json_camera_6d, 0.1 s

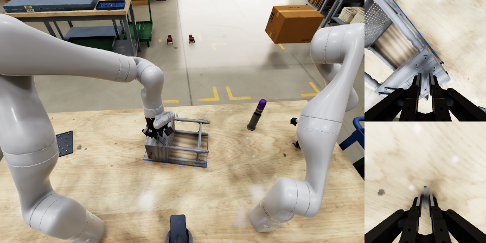R 598 110 931, 0 64 77, 78 -48 39, 15. L -104 53 792, 0 63 77, -73 53 -43, 16. Camera 821, 0 -63 -77
{"right": {"position": [0.598, 0.110, 0.931], "rotation": [-0.621, -0.604, 0.500, 0.784, -0.479, 0.395], "gripper": 0.015}, "left": {"position": [-0.104, 0.053, 0.792], "rotation": [0.679, 0.567, -0.467, -0.734, 0.526, -0.428], "gripper": 0.016}}

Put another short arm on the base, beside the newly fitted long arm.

{"right": {"position": [0.598, 0.113, 0.934], "rotation": [-0.620, -0.605, 0.499, 0.784, -0.480, 0.392], "gripper": 0.015}, "left": {"position": [-0.105, 0.040, 0.777], "rotation": [0.679, 0.566, -0.467, -0.734, 0.526, -0.429], "gripper": 0.016}}
